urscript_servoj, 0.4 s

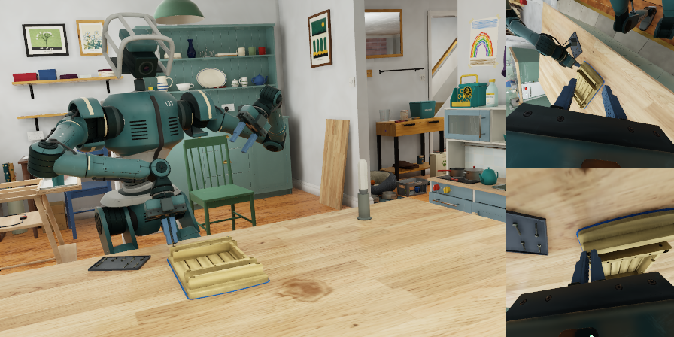R joints 75 38 -101 115 -135 81 -79, 446 -137 58, 41 -10 -91, 26 97 1, 6. L joints 41 54 -18 120 108 -91 55, 375 173 290, 0 -70 -71, 0 71 -70, 48. Torso joints 375. Base. Camera 1581 -668 447, -79 58 -16, 60 80 -8
servoj([1.3033, 0.6552, -1.7575, 2.0135, -2.3595, 1.4094, -1.3737]) # right
rq_move(241) # right
servoj([0.7212, 0.9472, -0.3208, 2.0942, 1.8885, -1.5940, 0.9610]) # left
rq_move(144) # left
set_torso([0.375])
set_base([0.000, 0.000, 0.0000])

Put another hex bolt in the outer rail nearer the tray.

servoj([1.2991, 0.6507, -1.7596, 2.0077, -2.3647, 1.4071, -1.3718]) # right
rq_move(255) # right
